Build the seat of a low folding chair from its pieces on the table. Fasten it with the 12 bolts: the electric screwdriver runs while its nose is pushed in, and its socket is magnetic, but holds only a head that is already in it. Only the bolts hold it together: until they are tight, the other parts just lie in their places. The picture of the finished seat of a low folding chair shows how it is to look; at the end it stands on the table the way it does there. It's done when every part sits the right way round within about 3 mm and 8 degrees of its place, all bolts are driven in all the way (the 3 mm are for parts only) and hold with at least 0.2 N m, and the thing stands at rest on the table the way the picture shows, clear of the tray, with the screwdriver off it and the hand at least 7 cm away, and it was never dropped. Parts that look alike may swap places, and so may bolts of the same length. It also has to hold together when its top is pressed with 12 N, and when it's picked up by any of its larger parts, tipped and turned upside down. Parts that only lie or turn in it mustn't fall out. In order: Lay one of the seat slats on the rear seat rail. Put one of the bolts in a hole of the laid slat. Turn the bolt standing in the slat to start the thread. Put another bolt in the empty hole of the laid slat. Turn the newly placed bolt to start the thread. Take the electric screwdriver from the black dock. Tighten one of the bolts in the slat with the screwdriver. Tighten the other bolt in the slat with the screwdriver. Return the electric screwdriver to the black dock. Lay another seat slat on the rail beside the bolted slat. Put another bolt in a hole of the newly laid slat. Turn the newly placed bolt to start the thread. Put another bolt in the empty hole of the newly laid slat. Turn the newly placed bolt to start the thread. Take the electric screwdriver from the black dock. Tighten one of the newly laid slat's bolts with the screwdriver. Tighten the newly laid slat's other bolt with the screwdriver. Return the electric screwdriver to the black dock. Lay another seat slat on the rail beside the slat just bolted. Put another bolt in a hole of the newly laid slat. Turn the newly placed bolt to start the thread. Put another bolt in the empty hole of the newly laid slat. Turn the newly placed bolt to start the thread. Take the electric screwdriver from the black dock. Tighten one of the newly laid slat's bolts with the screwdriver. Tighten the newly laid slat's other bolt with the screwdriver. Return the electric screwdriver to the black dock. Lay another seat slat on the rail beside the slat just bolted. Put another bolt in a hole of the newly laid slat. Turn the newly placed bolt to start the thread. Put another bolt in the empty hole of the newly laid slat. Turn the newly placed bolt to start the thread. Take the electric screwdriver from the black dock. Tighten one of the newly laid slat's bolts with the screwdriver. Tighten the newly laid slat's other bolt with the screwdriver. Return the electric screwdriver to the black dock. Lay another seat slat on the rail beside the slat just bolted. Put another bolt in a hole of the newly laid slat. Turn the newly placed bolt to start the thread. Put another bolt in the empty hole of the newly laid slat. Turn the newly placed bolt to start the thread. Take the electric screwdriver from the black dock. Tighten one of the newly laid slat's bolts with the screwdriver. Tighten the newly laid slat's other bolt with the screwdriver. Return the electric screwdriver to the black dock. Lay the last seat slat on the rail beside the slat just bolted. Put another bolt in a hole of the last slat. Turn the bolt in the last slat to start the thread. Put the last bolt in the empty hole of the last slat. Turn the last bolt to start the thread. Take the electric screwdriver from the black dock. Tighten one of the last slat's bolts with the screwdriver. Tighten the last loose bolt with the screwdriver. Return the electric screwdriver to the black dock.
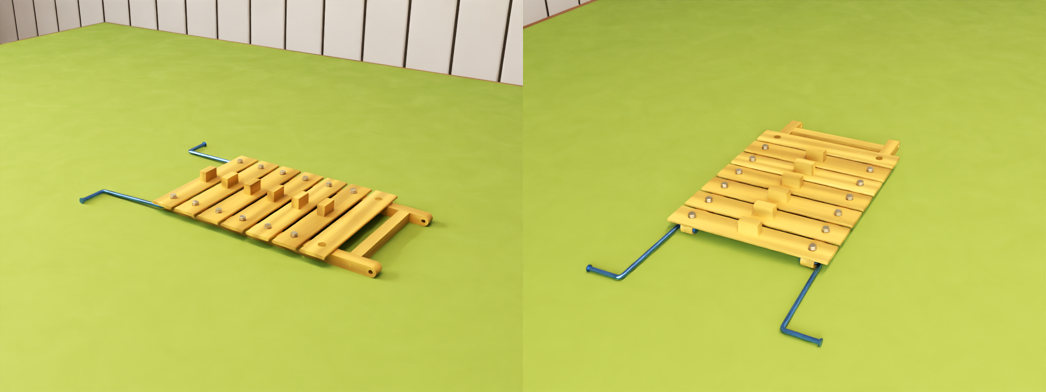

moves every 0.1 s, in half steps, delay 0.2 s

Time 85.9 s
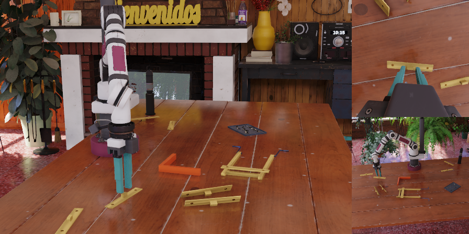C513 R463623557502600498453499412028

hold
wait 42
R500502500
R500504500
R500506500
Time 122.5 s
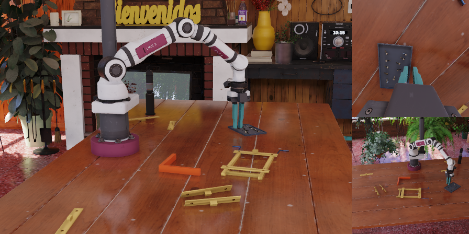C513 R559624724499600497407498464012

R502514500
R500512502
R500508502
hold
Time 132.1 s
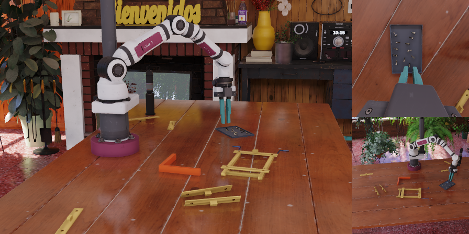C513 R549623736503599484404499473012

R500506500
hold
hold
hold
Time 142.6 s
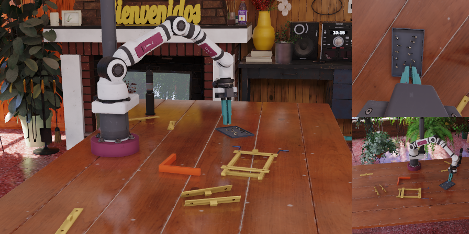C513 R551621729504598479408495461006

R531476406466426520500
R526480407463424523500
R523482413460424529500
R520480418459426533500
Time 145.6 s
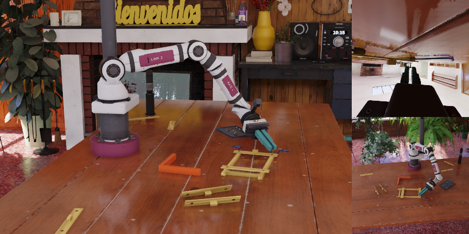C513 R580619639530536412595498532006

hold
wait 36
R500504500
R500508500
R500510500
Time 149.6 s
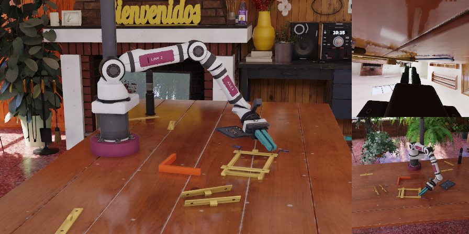C513 R580620639530536412595499532006

R500510500
R502506500502500500500
R502504500
hold
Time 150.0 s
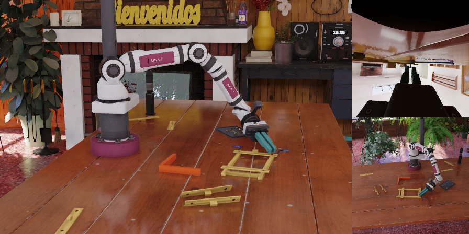C513 R580622639530537412595499532006

R500502500
R500502500
R500504500
hold
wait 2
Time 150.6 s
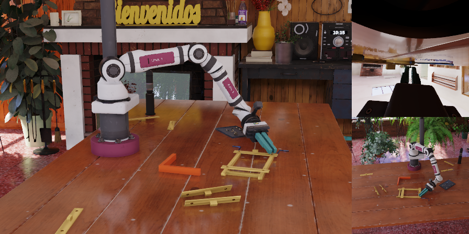C513 R580622639530537412595499532006

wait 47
R500502500502500502500
hold
hold
hold
hold
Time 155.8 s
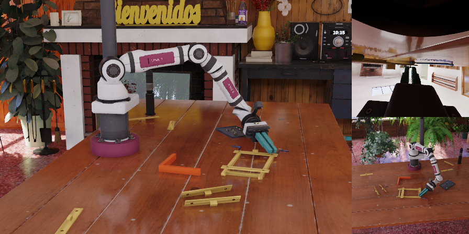C513 R580622639530537412595500532006

hold
hold
hold
hold
R500502500500500500510
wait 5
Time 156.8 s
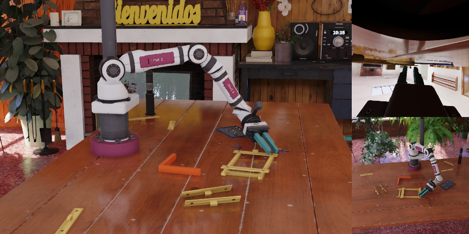C513 R580622639530537412595500532016

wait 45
R500496500
R500492500
R500488500
R500486500504498503500
R500486498511496506500
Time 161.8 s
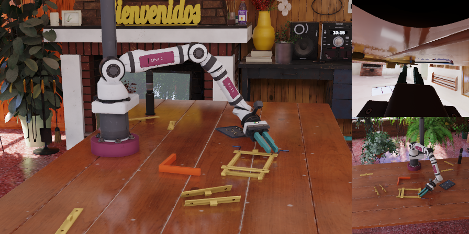C513 R580621639530537412595500532016

R501490496524492515504
R503496496536486523500
R502502498549482530500
R500508500560480536500
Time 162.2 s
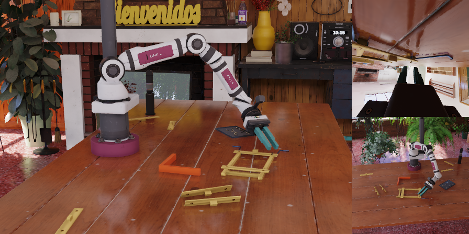C513 R580619638531550419593503537016

R498508502564478539500
R497504504562476537500
R499500504559478534500
R499500504557478534500
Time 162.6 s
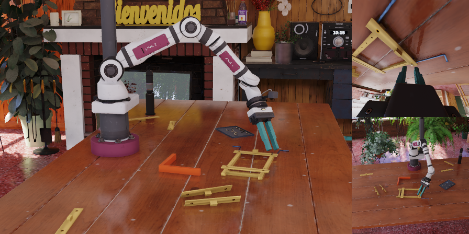C513 R580621638521588457583507555020

R499502506551480530500
R499506506544484525500
R499510504531490516500
R499514504519494508500
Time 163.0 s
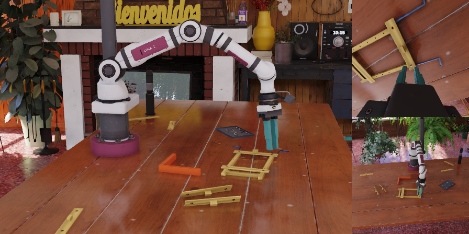C513 R580621639504600493573502568020

R500514502509496504500
R498512500
R498510498
R500506498
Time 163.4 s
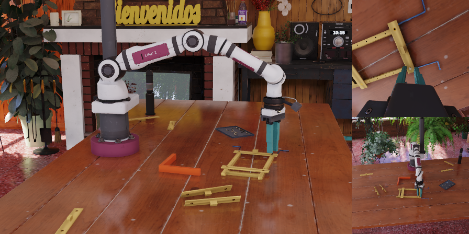C513 R580624640499600502571499570020

hold
hold
hold
hold
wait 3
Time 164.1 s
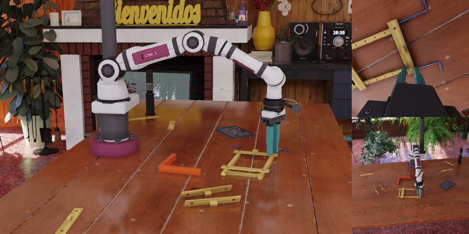C513 R580625639500600502571499570020

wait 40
R500500502500500500493
hold
hold
R500500500500500500495
hold
R500500500500500500497
hold
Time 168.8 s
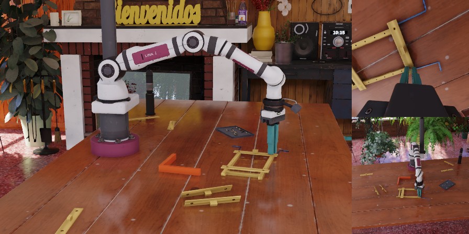C513 R580625639500600502571499570008

hold
R500500500500518500500
R500502500500560500500
R500502500500596500500
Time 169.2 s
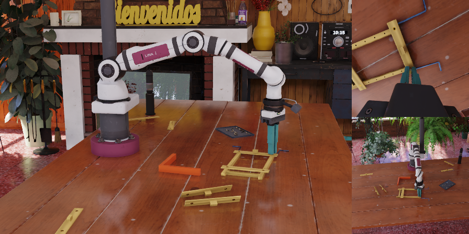C513 R580625639500600502572499569006

R500502500500610500500
R500502500500612500500
R500502500500612500500
R500502500500614500500
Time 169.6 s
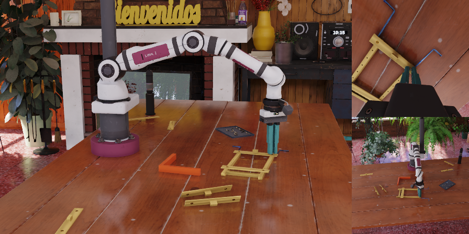C513 R580625639501600502600499507006

R500502500500614500500
R500502500502612500500
R500502500502612500500
R500502500500612500500
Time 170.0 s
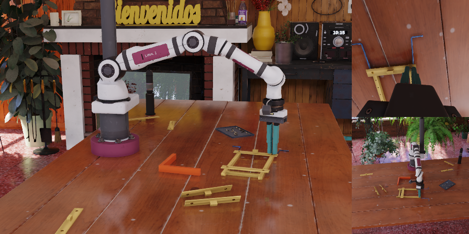C513 R578625638503600501572499431006

R500502500500612500500
R500502500500614500500
R500502500502614500500
R500502500502594500500
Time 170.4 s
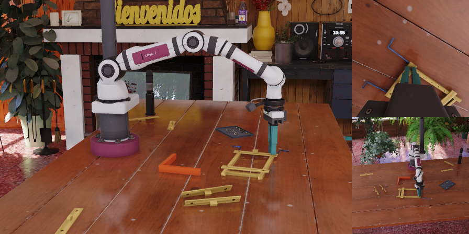C513 R578625639503600499497499400006

R500502500500552500500
hold
hold
hold
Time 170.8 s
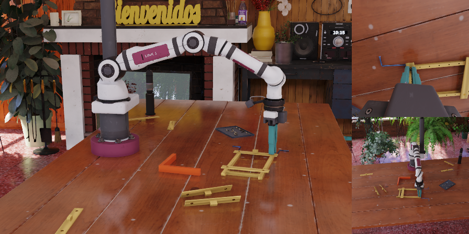C513 R577625640502600498446499416006

hold
R500502500500516500500
R500502500500560500500
R500502500500596500500
R500502500500610500500
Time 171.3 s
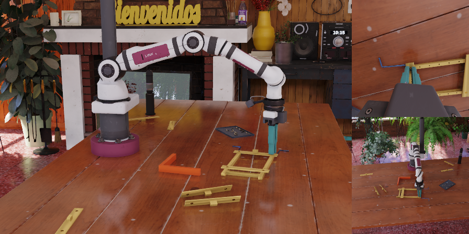C513 R577625640501600498442499419006

R500502500502612498500
R500502500502612498500
R500502500500612500500
R500502500500612500500
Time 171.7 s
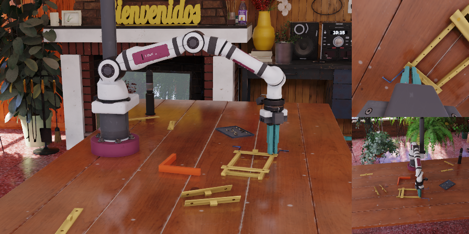C513 R578625641500600498400500492006

R500502500500612500500
R500502500500612500500
R500502500500612500500
R500502500500614498500
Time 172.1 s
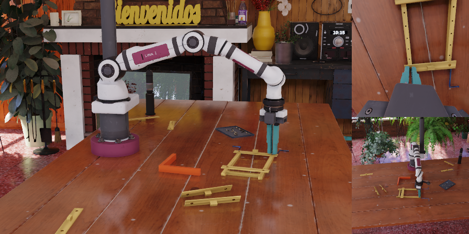C513 R579625641498600499420499560006

R500502500500612498500
R500502500500612500500
R500502500500594500508
R500502500500552500500
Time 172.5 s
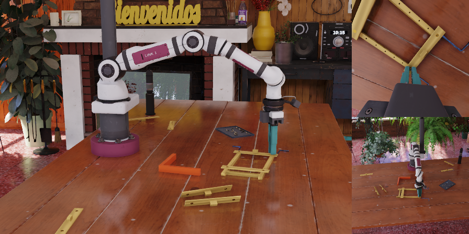C513 R580625640499600501501499600006

R500502500500516500500
hold
R500500500500482500500
R500498500500440500500
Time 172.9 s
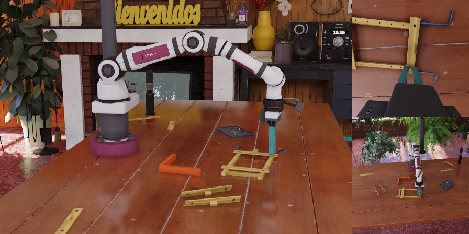C513 R580625640499600502534499594014

R500498500500406500500
R500498500500392500500
R500500500500388500500
R500500500500388500500
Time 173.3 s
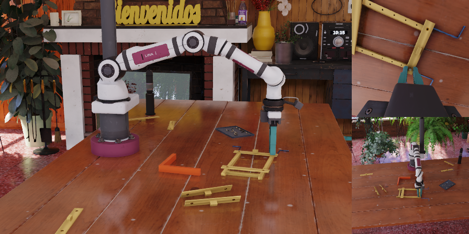C513 R580625641498600501486499599014

R500500500500390500500
R500500500500390500500
R500500500500390500500
R500500500500388500500
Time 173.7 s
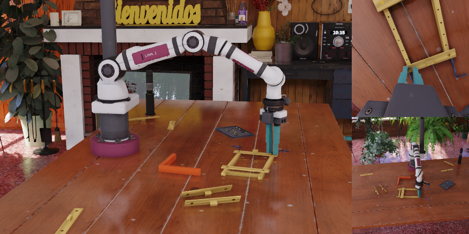C513 R579625641499600499418500558014

R500500500500388500500
R500500500498388500500
R500500500498390500500
R498500500500390502500
